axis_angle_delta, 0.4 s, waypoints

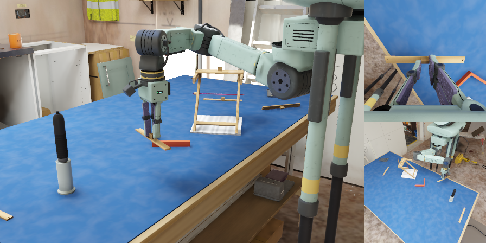R 511 289 147, 0 0 -100, 92 -40 0, 17. Base. Camera -184 1107 529, 56 -77 -32, -81 -59 -1

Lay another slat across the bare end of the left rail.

position: 3.0 -15.3 5.1; rotation: -0.03 0.03 1.00 16.0; gripper: 1.1
base: 0.0 0.0 0.0
